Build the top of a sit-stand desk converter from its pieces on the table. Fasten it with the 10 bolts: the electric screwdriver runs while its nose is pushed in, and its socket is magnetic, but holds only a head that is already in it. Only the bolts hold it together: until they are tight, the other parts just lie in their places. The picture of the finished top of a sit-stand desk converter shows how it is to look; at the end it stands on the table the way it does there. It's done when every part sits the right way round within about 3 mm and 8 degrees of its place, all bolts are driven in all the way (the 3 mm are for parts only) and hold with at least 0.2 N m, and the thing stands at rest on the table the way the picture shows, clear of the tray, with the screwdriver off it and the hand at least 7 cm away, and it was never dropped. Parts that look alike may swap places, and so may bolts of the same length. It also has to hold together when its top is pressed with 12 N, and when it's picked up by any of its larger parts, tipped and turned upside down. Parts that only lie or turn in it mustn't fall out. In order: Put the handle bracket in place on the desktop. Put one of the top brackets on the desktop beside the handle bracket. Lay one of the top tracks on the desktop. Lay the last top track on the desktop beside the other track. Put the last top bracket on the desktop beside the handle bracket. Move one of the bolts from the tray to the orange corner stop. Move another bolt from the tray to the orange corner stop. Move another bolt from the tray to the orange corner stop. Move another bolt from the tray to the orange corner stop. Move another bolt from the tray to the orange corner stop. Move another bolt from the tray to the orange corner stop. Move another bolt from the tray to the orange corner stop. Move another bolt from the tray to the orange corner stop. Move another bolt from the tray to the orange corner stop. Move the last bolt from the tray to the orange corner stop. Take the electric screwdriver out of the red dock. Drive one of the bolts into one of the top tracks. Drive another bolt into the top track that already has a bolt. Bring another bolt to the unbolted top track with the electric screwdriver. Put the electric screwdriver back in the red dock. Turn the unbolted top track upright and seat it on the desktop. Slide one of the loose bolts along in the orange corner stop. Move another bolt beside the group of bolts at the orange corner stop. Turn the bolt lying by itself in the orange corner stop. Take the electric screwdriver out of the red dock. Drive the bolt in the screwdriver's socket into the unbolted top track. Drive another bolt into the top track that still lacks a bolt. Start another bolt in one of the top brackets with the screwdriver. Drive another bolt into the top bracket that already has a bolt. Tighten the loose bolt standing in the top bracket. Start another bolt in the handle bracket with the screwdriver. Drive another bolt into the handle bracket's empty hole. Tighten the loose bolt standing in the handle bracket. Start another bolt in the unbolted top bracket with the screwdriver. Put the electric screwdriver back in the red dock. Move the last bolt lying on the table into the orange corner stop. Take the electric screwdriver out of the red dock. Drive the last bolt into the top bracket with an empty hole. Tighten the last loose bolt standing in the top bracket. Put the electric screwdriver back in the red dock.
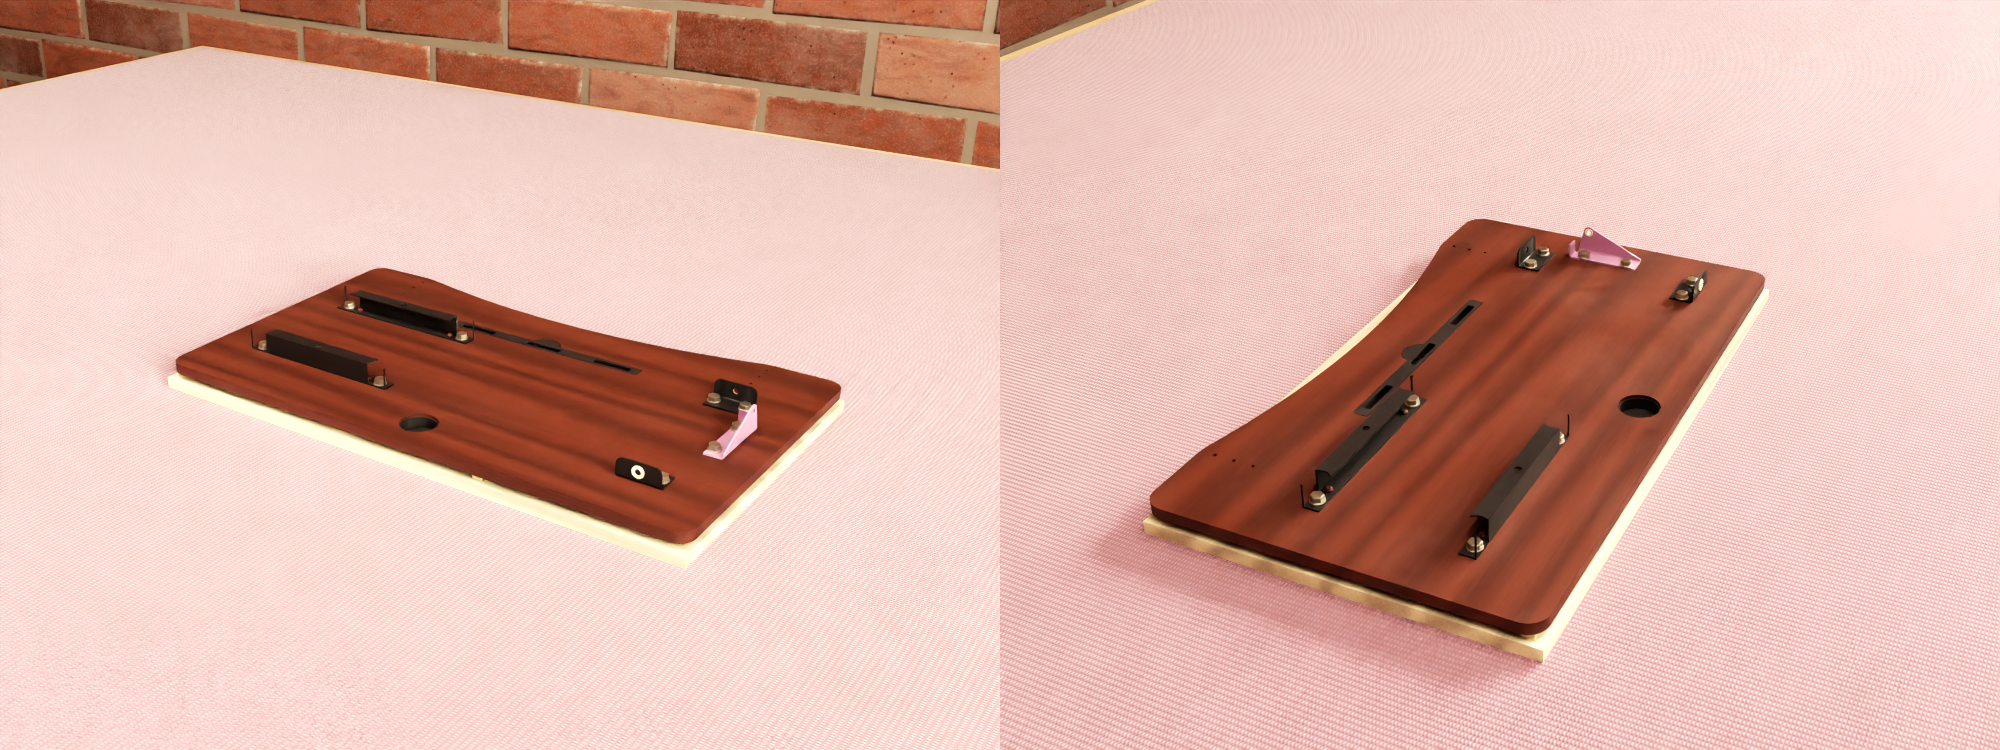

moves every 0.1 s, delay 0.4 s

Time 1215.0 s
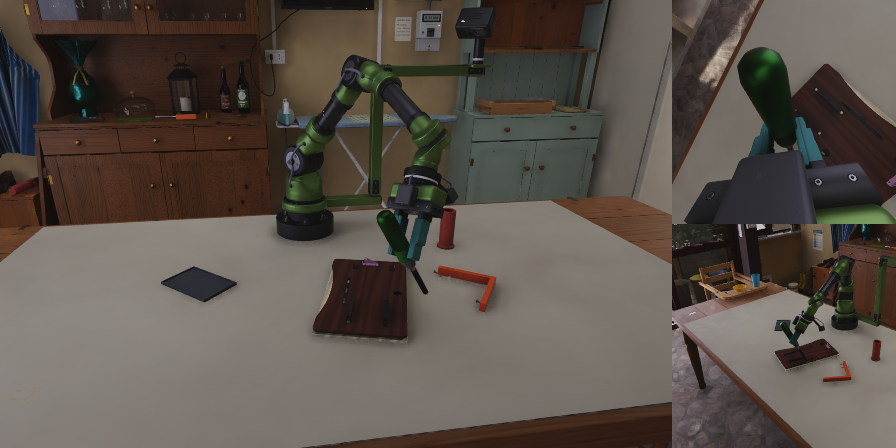C521 R530591436472586457428511569033e516517529

R491498495492505514500
R493499496493504513500
R495501497494503511500
R496503498496502507500
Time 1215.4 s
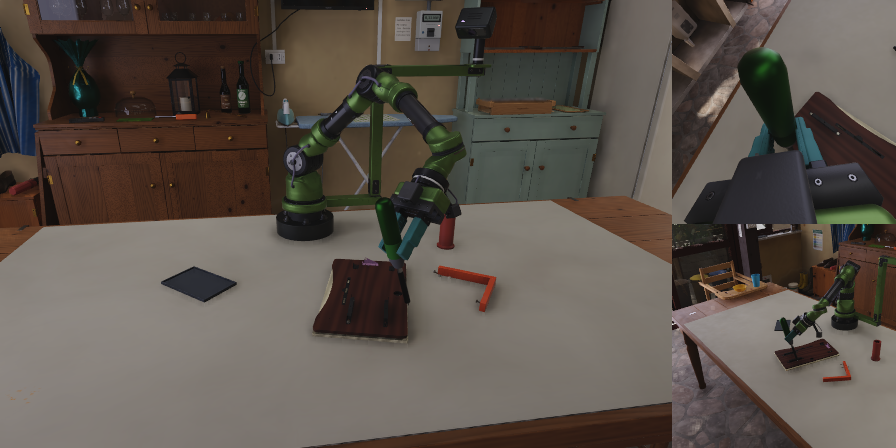C521 R524588433449571451435505575033e525523529

R497503499498501504500
R498502500
R500501500500500501500
hold
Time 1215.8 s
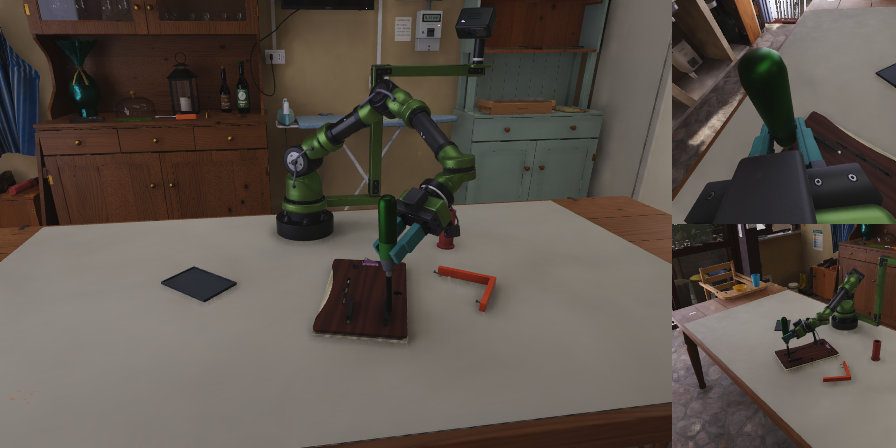C521 R521587431433554448439500579033e533531529

hold
hold
R500499501
hold
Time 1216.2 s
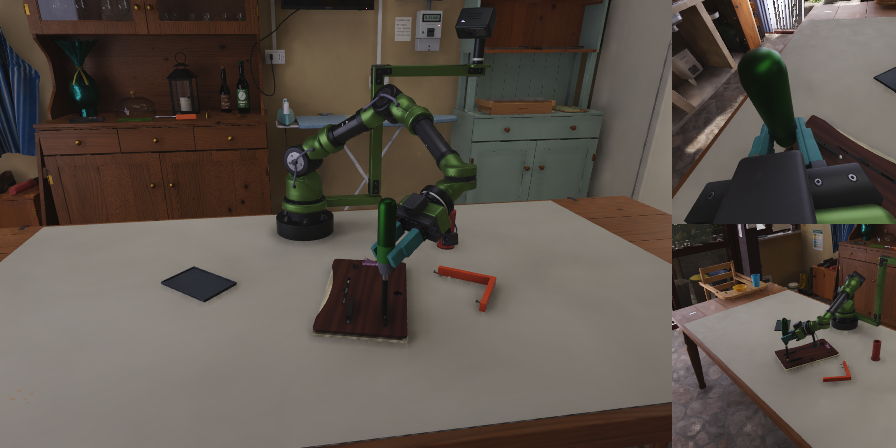C521 R520589431431550448440499580033e534533529

hold
hold
hold
hold
hold
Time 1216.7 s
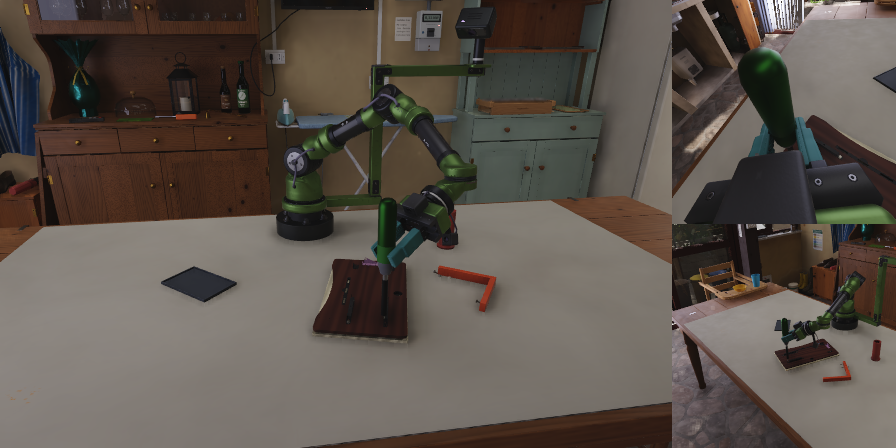C521 R520588431431550448440499580033e534533529

hold
R499501499
R498503497
R497505496
R498507497
R500507499
R501505500
R500502500
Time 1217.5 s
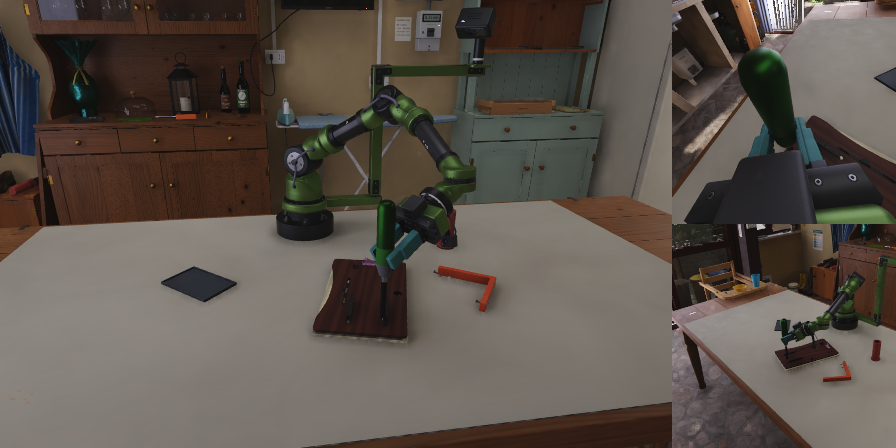C521 R520590430431550448440499580033e534534529

R500501501
hold
hold
R500501500
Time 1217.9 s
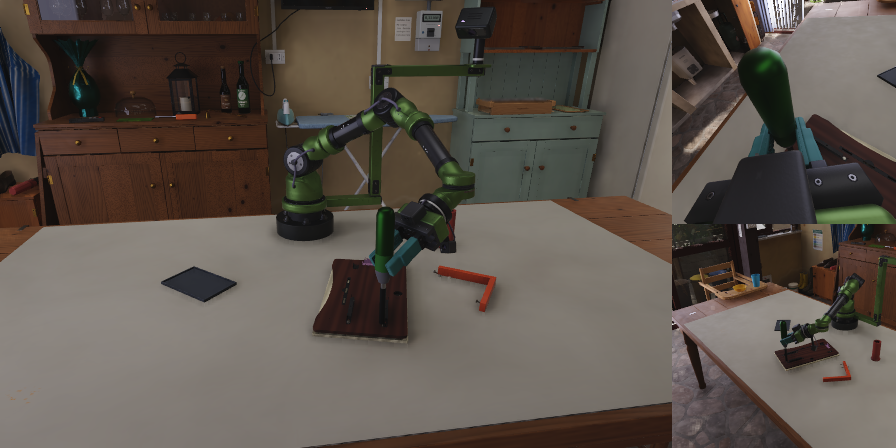C521 R519592430431550448440499580033e535535528

hold
hold
hold
hold
hold
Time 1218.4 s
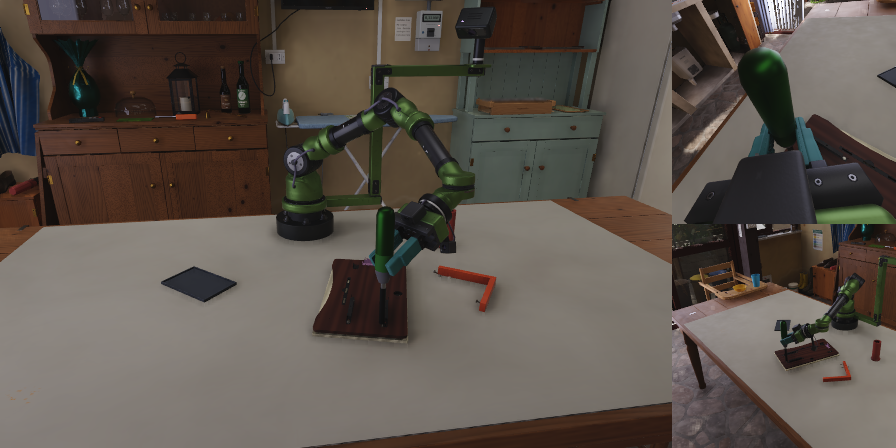C521 R519592430431550448440499580033e535535528

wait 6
R500500500
R500497500
R501495501
R503495501
R505497502
R505500503
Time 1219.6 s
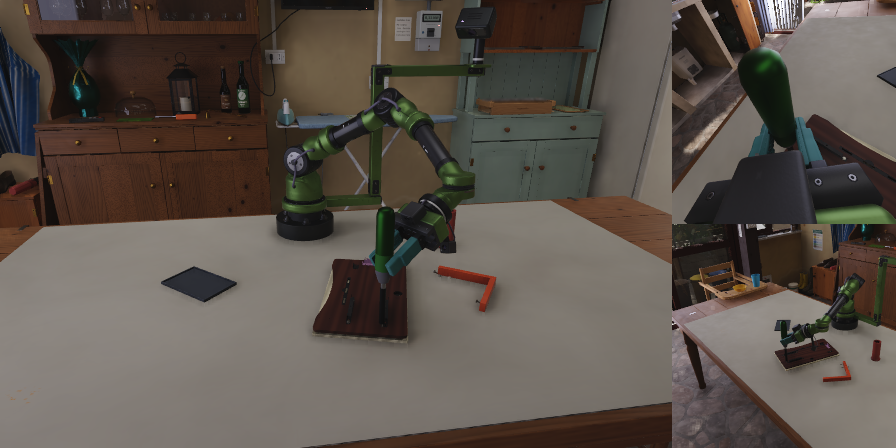C521 R519592430431550448440499580033e535535528

R504501502
hold
hold
hold
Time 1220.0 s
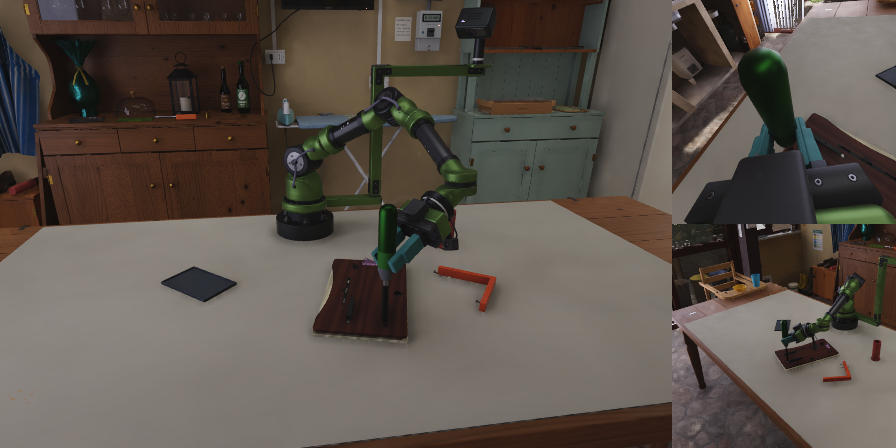C521 R521591431431550448440499580033e535535528

hold
Re503503503
hold
hold
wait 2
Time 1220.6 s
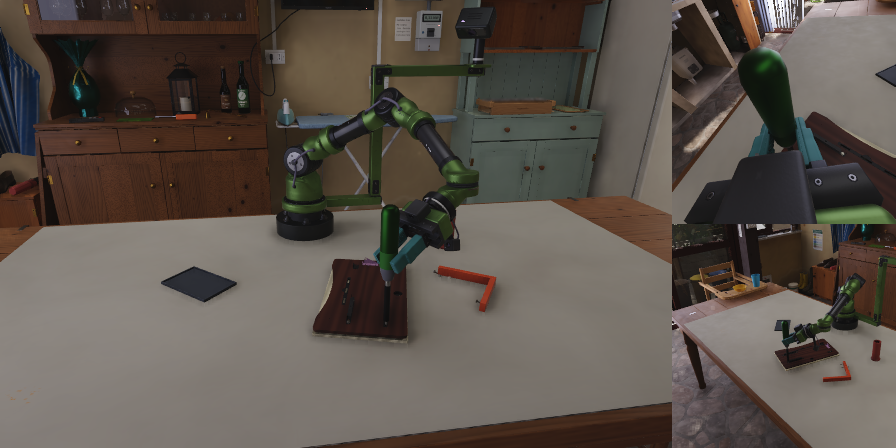C521 R521592431431550448440499580033e535535529

hold
hold
R500501500
R499502500
R500502500
R501501500
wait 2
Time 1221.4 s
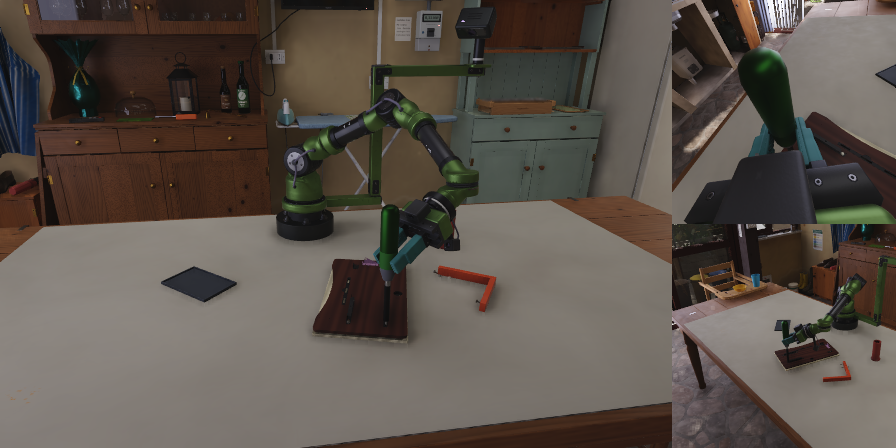C521 R521592431431550448440499580033e536536529

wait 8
R500501500
R500504500
R500505500
R500507501
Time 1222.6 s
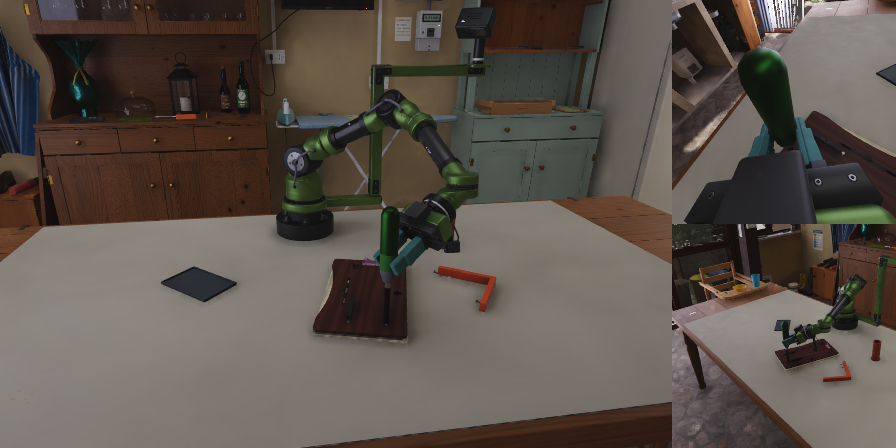C521 R521592431431550448440499580033e536536529

R500507501
hold
hold
hold
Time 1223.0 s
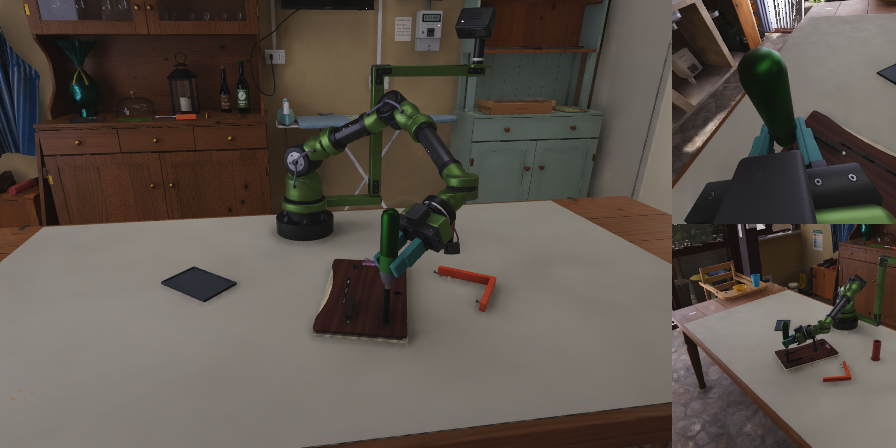C521 R522593431431550448440499580033e537537529

hold
hold
hold
hold
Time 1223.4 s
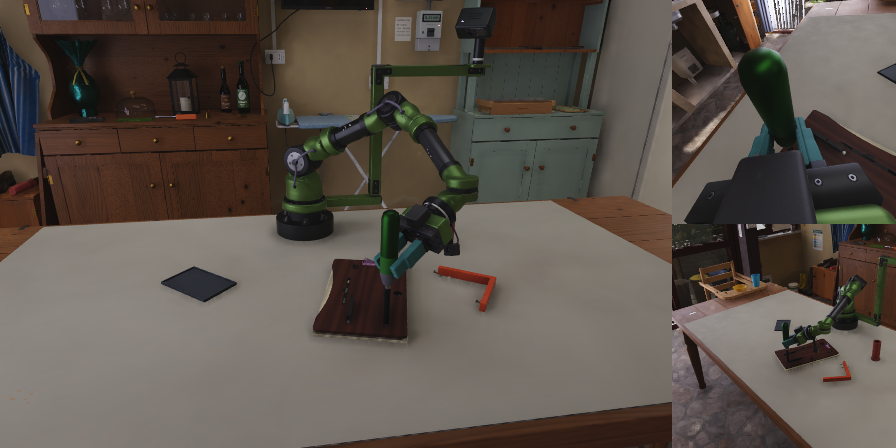C521 R522594431431550448439499580033e537537529

hold
hold
hold
hold
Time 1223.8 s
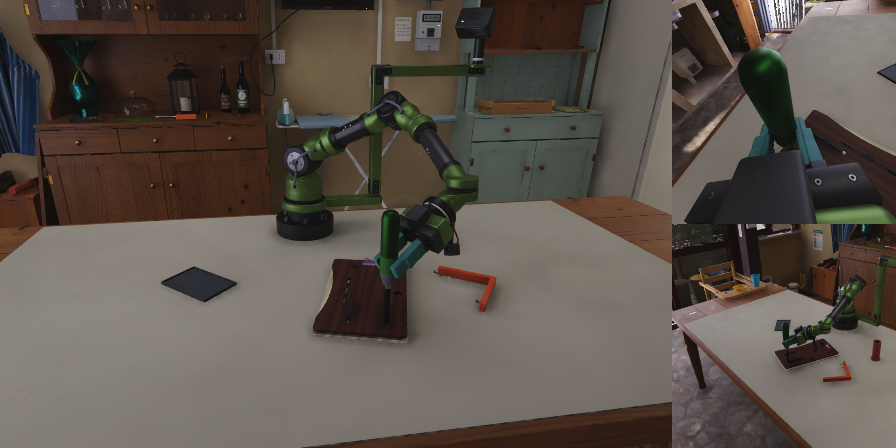C521 R522594431431550448439499580033e537537529

hold
hold
hold
hold
